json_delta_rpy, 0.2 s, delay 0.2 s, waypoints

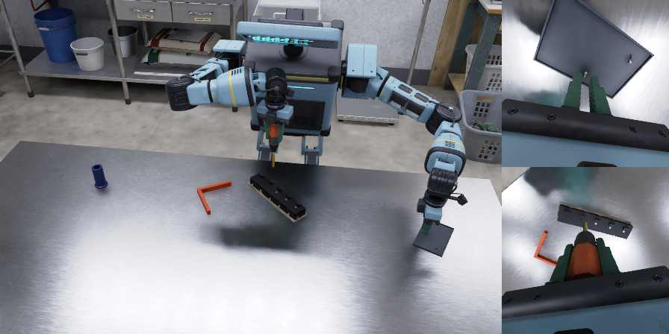R 368 -36 251, 0 0 -100, 27 96 0, 33. L 513 493 29, 0 0 -100, 99 -13 0, 13. Base. Camera 1673 74 1133, -78 -11 -61, -14 99 0

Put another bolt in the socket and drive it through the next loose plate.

{"right": {"position": {"x": 0.1, "y": 0.1, "z": 0.1}, "rotation": {"roll": 0.0, "pitch": 0.0, "yaw": -0.5}, "grip": 0.00}, "left": {"position": {"x": -0.3, "y": 4.7, "z": -7.2}, "rotation": {"roll": -0.2, "pitch": -0.1, "yaw": 0.6}}, "base": {"forward": 0.0, "left": 0.6, "turn_left": 0.0}}
